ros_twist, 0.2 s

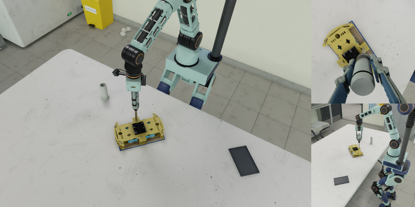R 505 -41 957, 0 0 -100, -87 -50 0, 34. Base. Camera 1087 396 1830, -55 -31 -77, -52 85 3

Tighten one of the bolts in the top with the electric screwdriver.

twist: {linear: {x: 0.002, y: 0.000, z: -0.013}, angular: {x: 0.00, y: 0.00, z: 0.00}}
gripper: {position: 0.020}
cmd_vel: {linear: {x: 0.000, y: 0.000}, angular: {z: 0.00}}
